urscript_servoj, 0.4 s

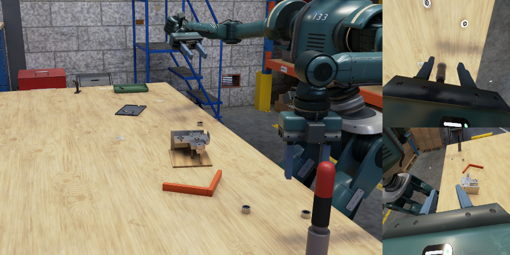R joints 51 73 -45 99 -35 82 -78, 394 -243 1040, -14 90 -40, 99 16 1, 45. L joints 81 78 -82 87 -92 90 -98, 432 502 917, 0 1 -100, -96 29 0, 56. Torso joints 363. Base. Camera 911 1180 1267, -31 -90 -31, -95 33 1
servoj([0.8887, 1.2710, -0.7908, 1.7315, -0.6125, 1.4383, -1.3549]) # right
rq_move(150) # right
servoj([1.4184, 1.3638, -1.4297, 1.5223, -1.6083, 1.5623, -1.7052]) # left
rq_move(125) # left
set_torso([0.363])
set_base([0.000, 0.000, 0.0000])

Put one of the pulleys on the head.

servoj([0.8926, 1.3444, -0.8743, 1.9054, -1.0237, 1.3792, -1.2001]) # right
rq_move(135) # right
set_base([0.000, 0.000, 0.0001])
